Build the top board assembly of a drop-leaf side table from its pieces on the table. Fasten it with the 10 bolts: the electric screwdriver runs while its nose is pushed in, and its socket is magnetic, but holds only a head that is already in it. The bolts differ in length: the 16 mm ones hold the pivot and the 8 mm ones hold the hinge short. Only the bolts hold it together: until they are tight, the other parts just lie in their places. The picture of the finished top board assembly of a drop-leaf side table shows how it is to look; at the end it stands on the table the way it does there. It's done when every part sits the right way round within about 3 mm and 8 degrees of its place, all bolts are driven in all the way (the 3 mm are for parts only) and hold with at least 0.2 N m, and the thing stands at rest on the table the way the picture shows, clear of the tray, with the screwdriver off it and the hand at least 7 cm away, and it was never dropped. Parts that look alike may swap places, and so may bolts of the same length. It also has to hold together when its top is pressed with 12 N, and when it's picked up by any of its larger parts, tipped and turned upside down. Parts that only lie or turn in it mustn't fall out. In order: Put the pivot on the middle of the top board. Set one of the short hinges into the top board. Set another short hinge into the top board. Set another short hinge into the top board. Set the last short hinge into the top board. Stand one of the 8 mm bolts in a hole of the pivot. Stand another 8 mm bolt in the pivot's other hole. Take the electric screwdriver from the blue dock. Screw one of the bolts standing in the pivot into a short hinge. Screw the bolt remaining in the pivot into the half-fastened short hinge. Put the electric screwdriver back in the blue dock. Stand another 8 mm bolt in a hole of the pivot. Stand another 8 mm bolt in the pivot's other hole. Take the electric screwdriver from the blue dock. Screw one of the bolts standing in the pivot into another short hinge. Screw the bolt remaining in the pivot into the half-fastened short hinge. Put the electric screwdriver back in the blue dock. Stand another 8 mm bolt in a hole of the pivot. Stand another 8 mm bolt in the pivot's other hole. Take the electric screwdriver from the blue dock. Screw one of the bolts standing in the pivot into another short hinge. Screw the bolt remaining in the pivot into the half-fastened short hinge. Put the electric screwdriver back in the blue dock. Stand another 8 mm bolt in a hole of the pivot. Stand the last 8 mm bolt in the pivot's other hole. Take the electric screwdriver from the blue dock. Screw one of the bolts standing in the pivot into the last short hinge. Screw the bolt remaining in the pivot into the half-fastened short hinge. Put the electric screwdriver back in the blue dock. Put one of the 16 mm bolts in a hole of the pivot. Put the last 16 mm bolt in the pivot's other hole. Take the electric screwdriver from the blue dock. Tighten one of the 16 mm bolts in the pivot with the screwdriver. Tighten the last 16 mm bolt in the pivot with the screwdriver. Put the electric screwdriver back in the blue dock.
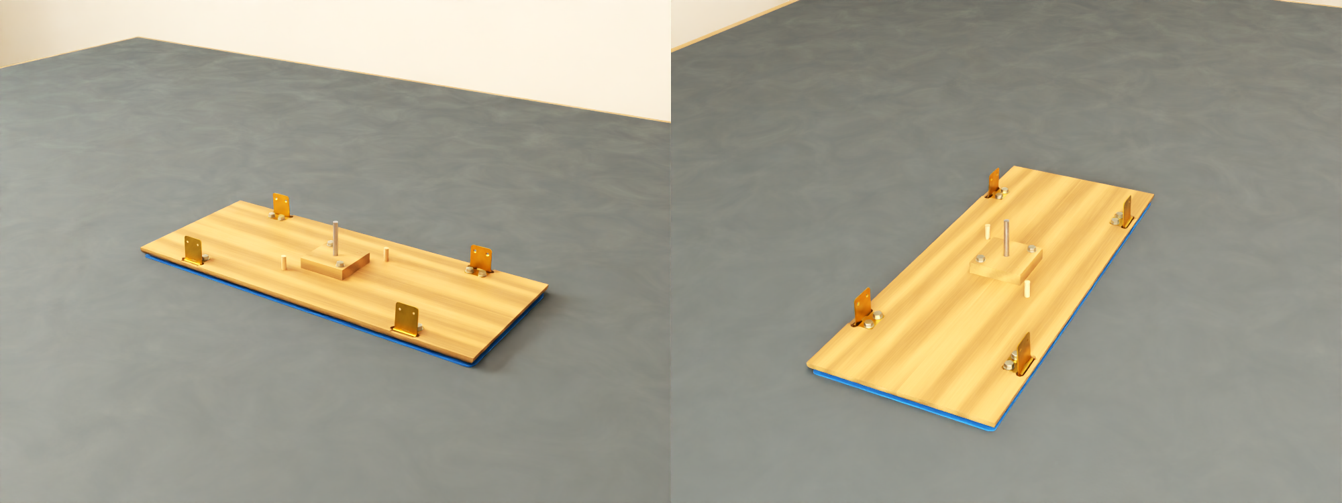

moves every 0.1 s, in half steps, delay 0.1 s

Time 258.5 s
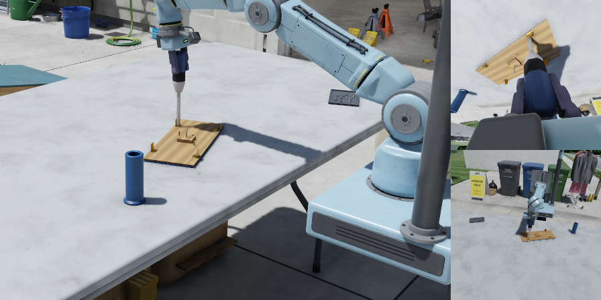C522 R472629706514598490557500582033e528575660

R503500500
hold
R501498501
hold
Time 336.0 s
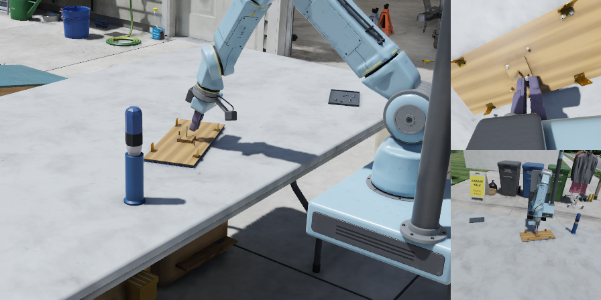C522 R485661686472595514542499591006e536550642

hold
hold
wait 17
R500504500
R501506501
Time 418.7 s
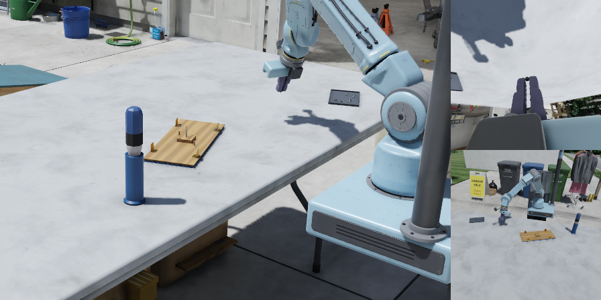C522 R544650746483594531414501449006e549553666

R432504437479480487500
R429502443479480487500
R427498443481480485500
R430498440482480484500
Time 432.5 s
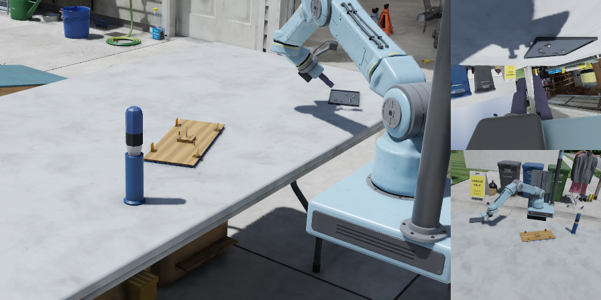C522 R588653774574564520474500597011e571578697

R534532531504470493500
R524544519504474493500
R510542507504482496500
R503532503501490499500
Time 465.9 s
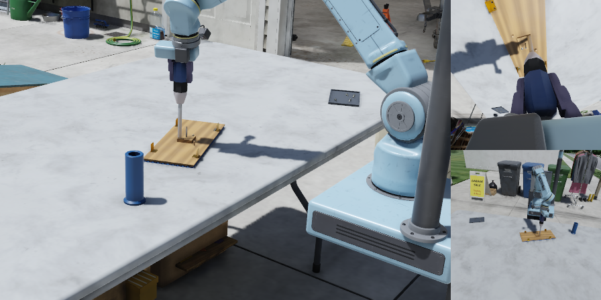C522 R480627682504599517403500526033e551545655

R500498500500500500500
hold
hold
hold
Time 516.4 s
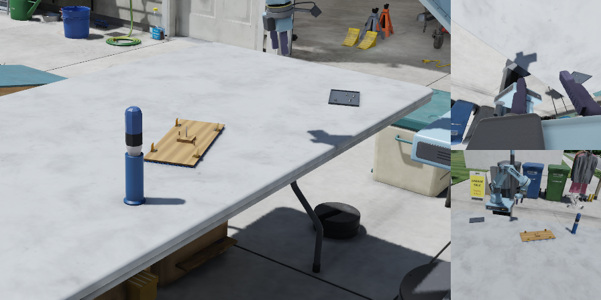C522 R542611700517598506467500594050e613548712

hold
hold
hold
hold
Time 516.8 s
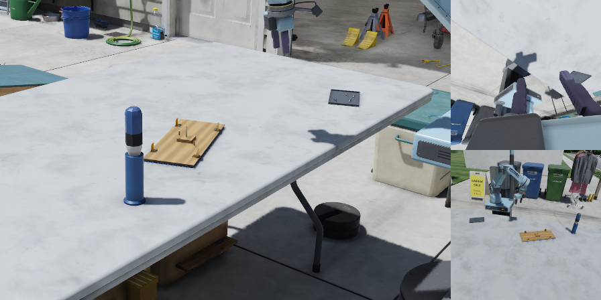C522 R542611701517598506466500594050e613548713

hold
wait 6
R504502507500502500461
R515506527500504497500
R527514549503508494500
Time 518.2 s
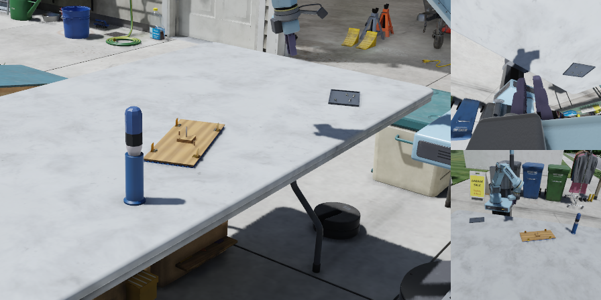C522 R551617718525597506478500598011e617544722

R549530575502526484500
R552530578502526482500
R550530576500526483500
R547530574499528482500
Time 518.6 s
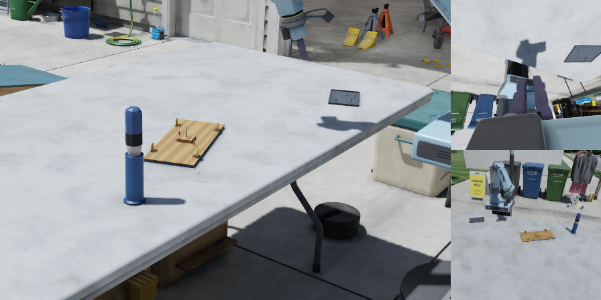C522 R562623734537593501498500600011e618544730

R543532572498530480500
R540534572498530480500
R539532570496528482500
R542532571496530482500
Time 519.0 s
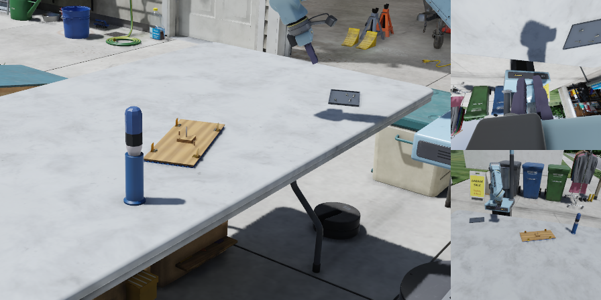C522 R570629748548588491518500598011e616547736

R542530573495530483500
R543528572493530481500
R543530569492528483500
R545532568492528483500
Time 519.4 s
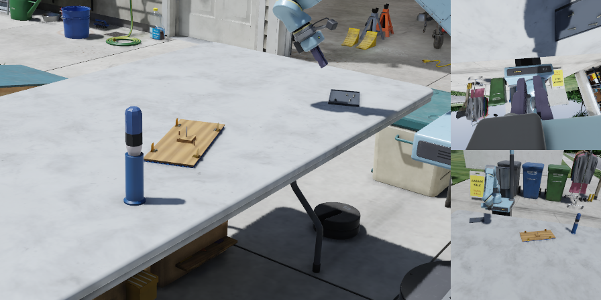C522 R579636764556580476539500592011e614553748

R546532572491528484500
R543532575492526486500
R540532572490524487500
R540534572490524487500
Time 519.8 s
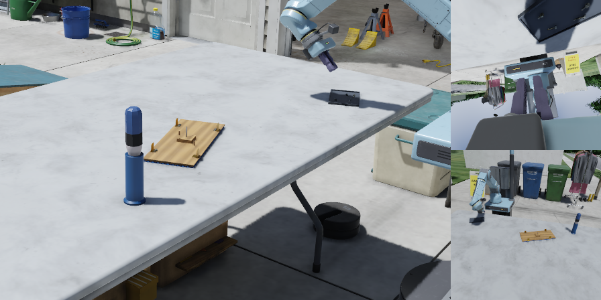C522 R589643780558571459557500582011e614561761

R543536572490524490500
R542536568492520491500
R535536558493516493500
R527540543495514494500
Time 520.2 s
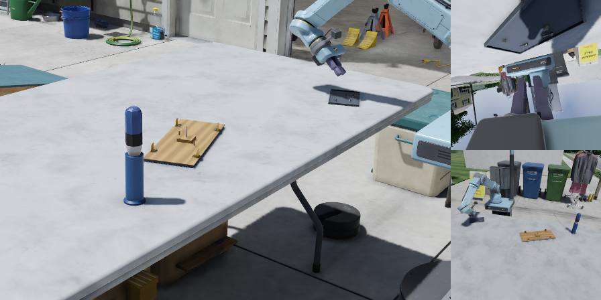C522 R598651795555563445571500571011e616572776

R518546527495510494500
R507546513496508496500
R503542506
R503530506500502500500
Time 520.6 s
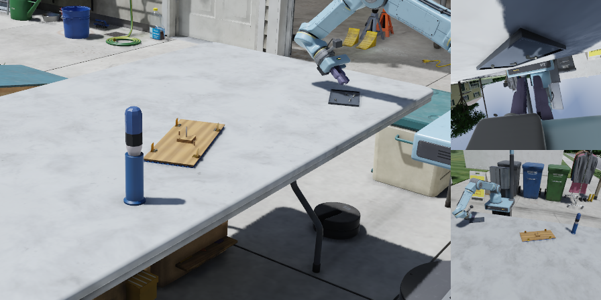C522 R601661802553558437577499564011e617584784

hold
hold
R499498499
hold
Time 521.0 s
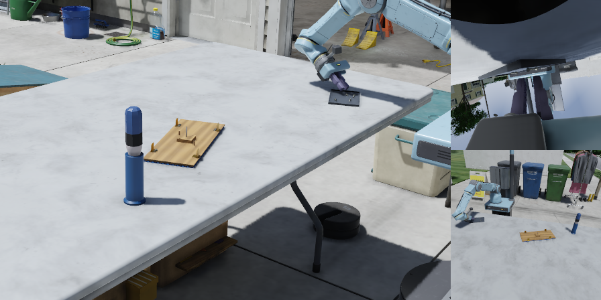C522 R602664803552558437577499564011e617585785

hold
R500500500
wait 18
R504502496500504500500
R509506489500510500500
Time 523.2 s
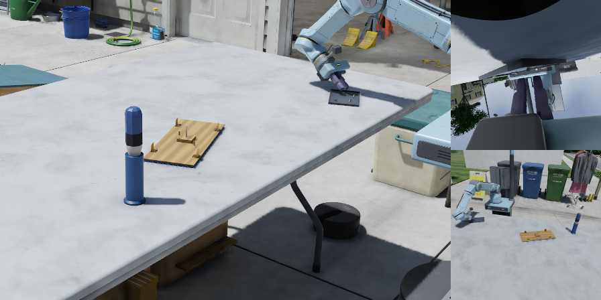C522 R602664802552558437577500563011e617585785

R510508488500512500500
R507510490500508500500
R504508496500504500500
hold
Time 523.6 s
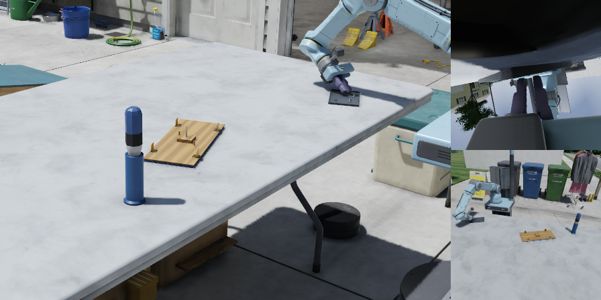C522 R604666800548558434581500558011e618584785

hold
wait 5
R500504500
R500506500
R500508500
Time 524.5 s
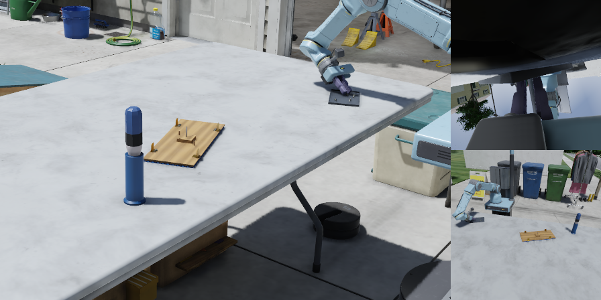C522 R604667800547558433582500558011e618584785

R500508500
R500508500
R500500500
hold
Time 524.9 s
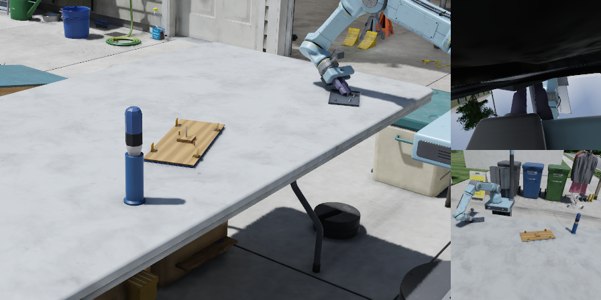C522 R604668800547558433582500558011e617585786

hold
hold
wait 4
R500500500500500500489
hold
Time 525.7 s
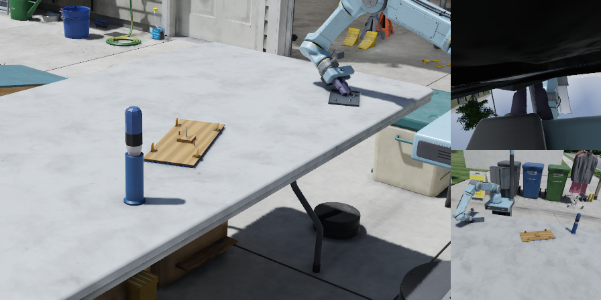C522 R604668800547558433582500558010e617585786

hold
hold
hold
hold
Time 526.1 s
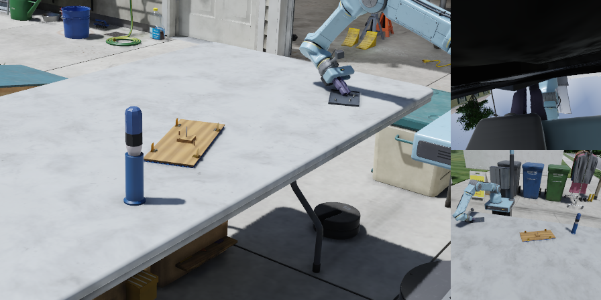C522 R604668800547558433582500558006e617585786

hold
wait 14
R500484500
R500466500
R500454500
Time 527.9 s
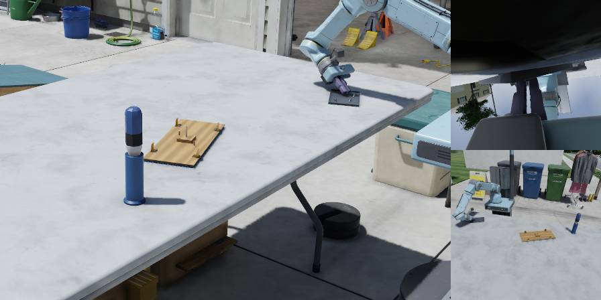C522 R604665800547558433582500558006e618584785

R500448500
R500452500
R500458500
R500468500
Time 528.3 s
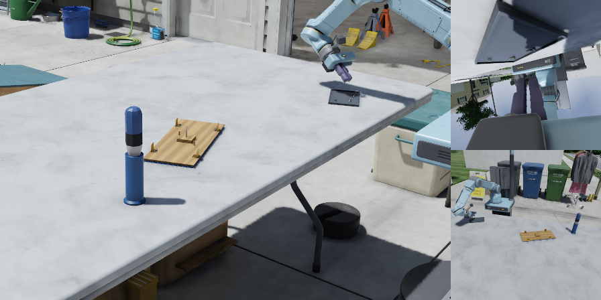C522 R604654800547558434582500558006e620575783

R501476501
R501488501
R500494500
hold
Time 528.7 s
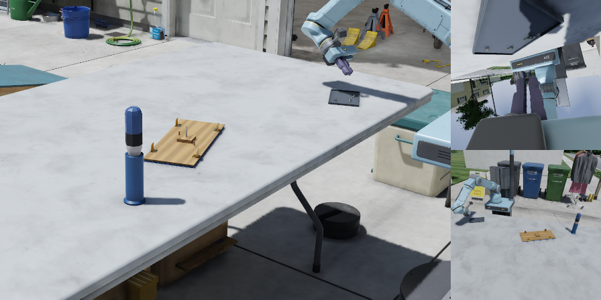C522 R604650800547558433582500558006e621573783

hold
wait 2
B500508500
B500521500
B500536500
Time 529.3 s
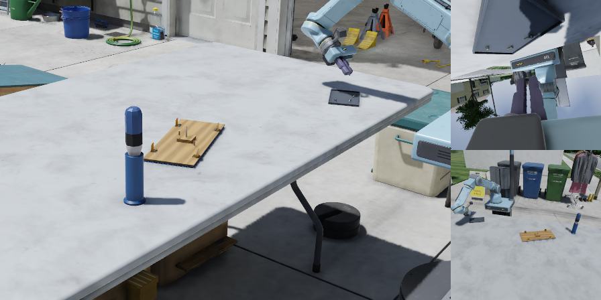C522 R603650800547558433582500558006e621573782

B500547500
B500552500
B500550501
B500542501
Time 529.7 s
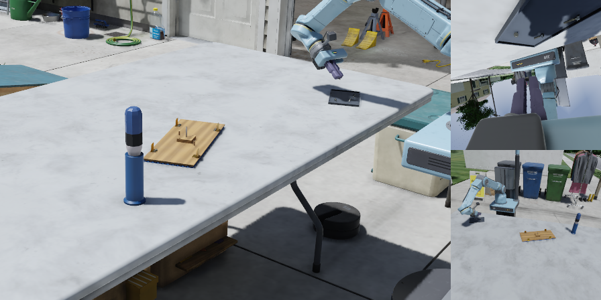C522 R590650782547558433582500558006e606573763

B500528500
B500511500
hold
hold
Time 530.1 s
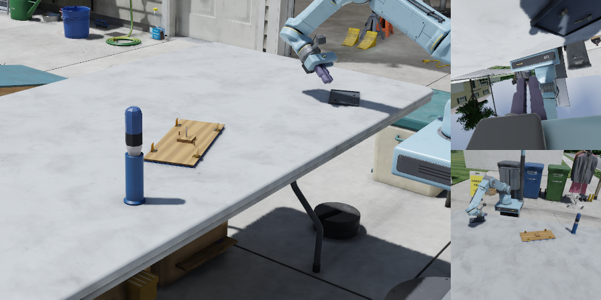C522 R584650774548558434582499558006e602573756

hold
hold
hold
hold
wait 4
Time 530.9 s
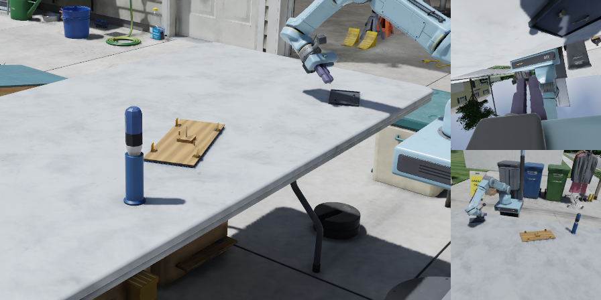C522 R584650774547558434582500558006e602573757

hold
R496500496
R479498481503498503500
R459498465508496506500
R441498446513494507500
R432500437515492510500
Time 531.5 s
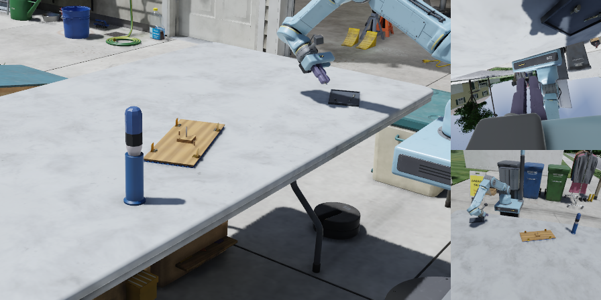C522 R580650770547561436581500559006e600572753

R426500433518492513500
R427500437518492516500
R425502436519490518500
R425502436521490516500
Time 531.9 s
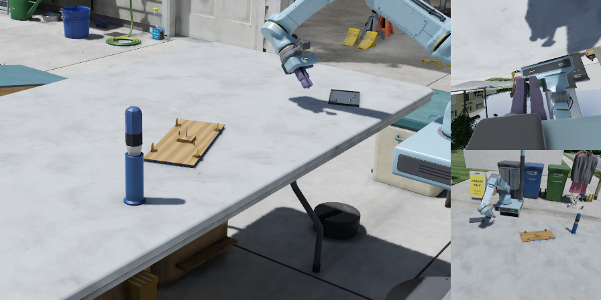C522 R564650756544572447577500564006e594567741

R427500437521488519500
R427498440522488520500
R428498441523488522500
R428502444522488523500
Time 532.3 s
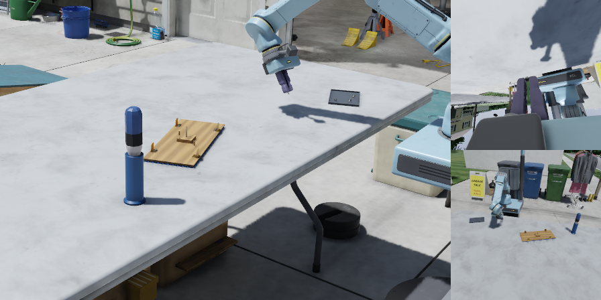C522 R547650740536587465570499571006e588562723

R428500441521488525500
R430500440521488525500
R428500439521488525500
R431500441521488525500
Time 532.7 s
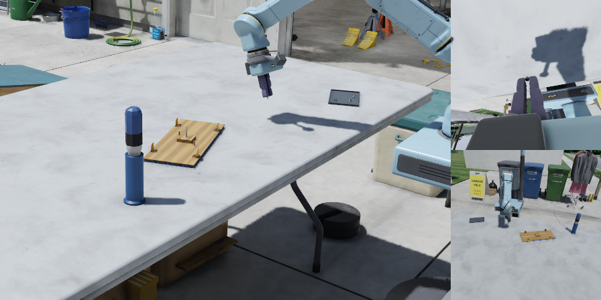C522 R533650729524595480564500577006e586560714

R432500446521488525500
R429500443519488526500
R430502440516488526500
R432502437516488526500
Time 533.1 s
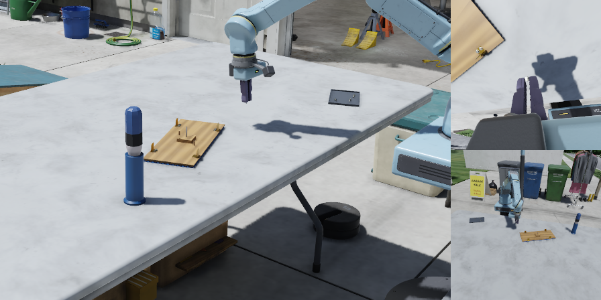C522 R515650714504600498556500583006e584561698

R430500437516488523500
R427498437513488523500
R428498439512490522500
R431500441512492522500
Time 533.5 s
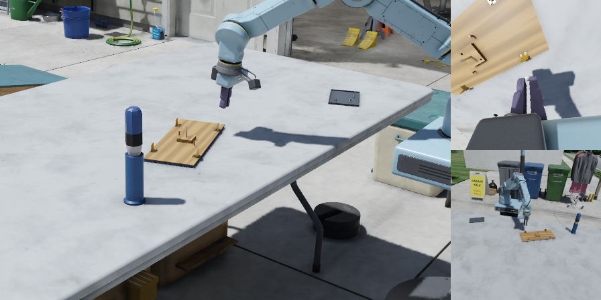C522 R502650702488599507549500587006e581565690

R434508444509492519500
R443518452508494514500
R459532465505496511500
R475542479503496509500
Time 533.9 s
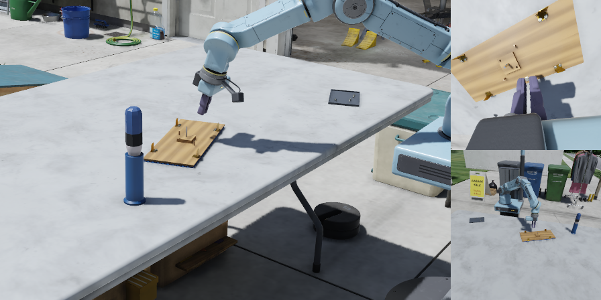C522 R488652690474596513544500590006e577574681

R487542493503496506500
R495534494
R500518497
hold
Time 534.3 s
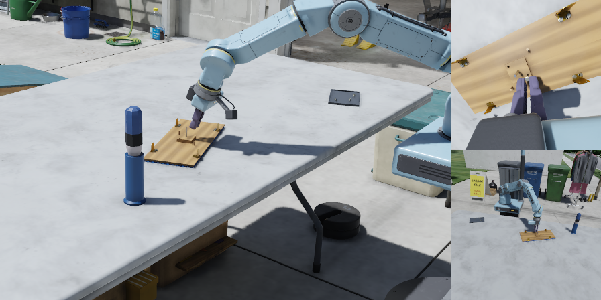C522 R484660686470594514542500591006e575580678

hold
hold
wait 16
R500504500
R500508500
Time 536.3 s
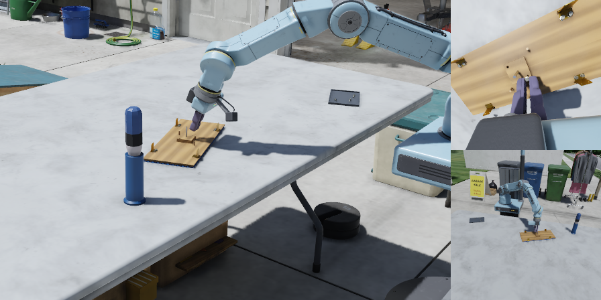C522 R485661686470594514542500591006e575580678

R500510500
R501510501
R503508500
R501508499
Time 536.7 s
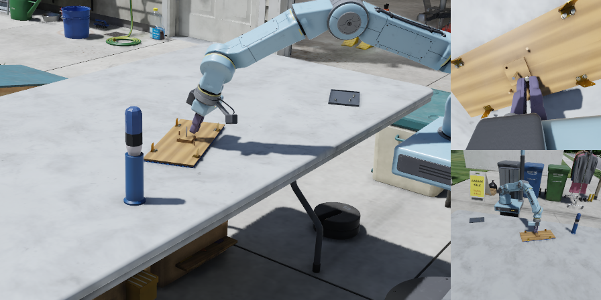C522 R485663686470594514542500591006e575581678

R501508499
R500510500
R500508500
R500508500
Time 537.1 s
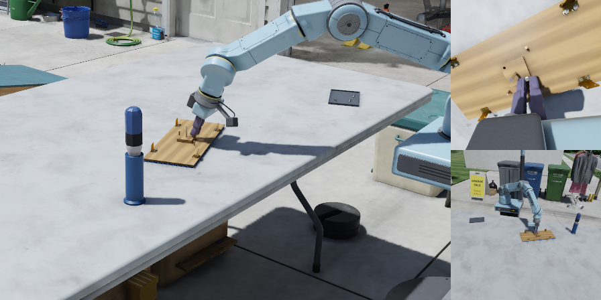C522 R485664686470594514542500591006e574582678

R503508500
R500500500
hold
hold
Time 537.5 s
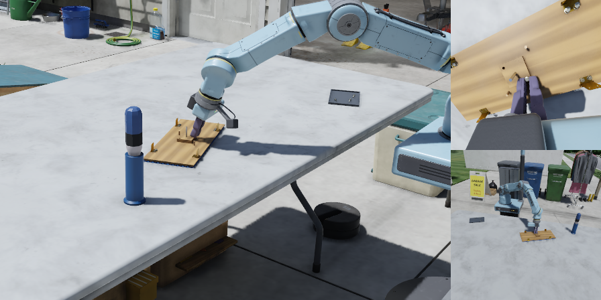C522 R485665686469594514542500591006e574582678

hold
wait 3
R500500500500500500515
R500500500500500500505
hold
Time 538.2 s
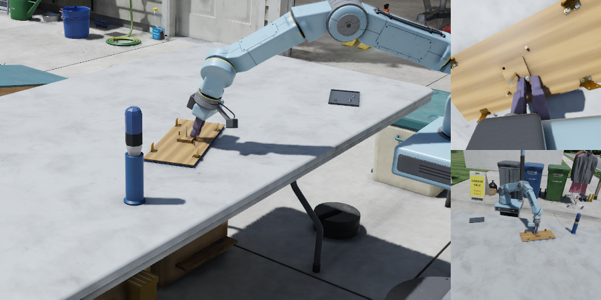C522 R485665686470594514542500591021e574582678

hold
R499500499
R497496497
R499492499
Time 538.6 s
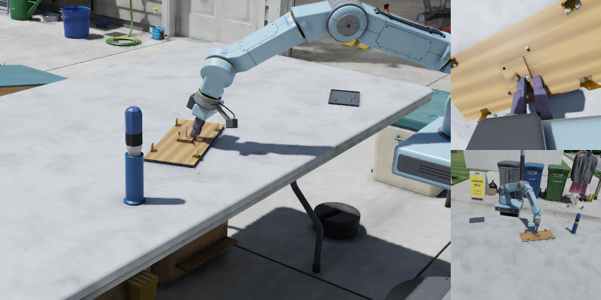C522 R485665686470594514542500591011e574582678

R500486500
R501480501
R501476499
R501478499
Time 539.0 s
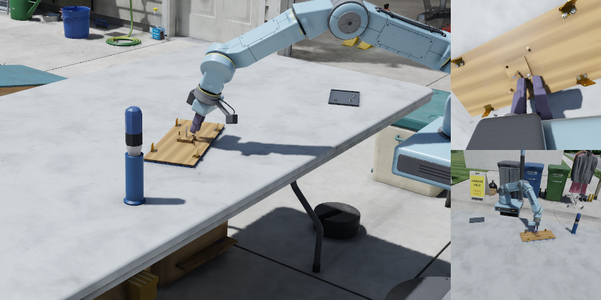C522 R485661686470594514542500591011e575580678

R501486499
hold
R500498500
hold
hold
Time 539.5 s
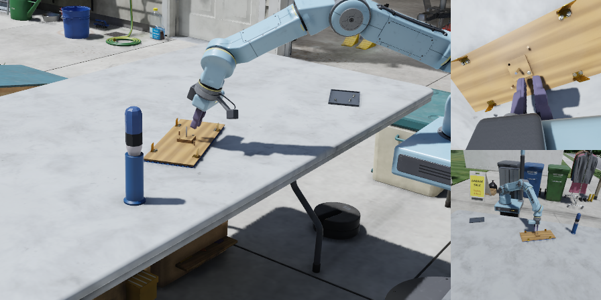C522 R485659686470594514542500591011e576579678

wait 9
R500498500
R501478501
R504456507499502499500
R526460528497504494500
R552480552495508489500
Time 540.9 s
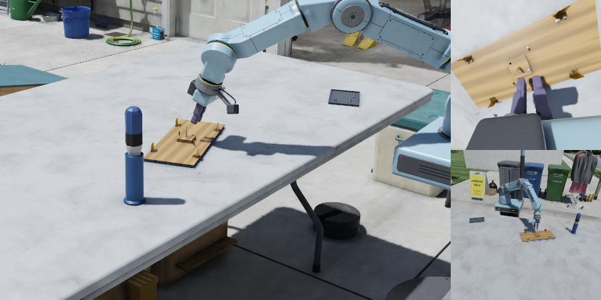C522 R485654686470594514542500591011e577576679

R566496564492512486500
R567500566491512484500
R566502564491512484500
R566500564491514481500
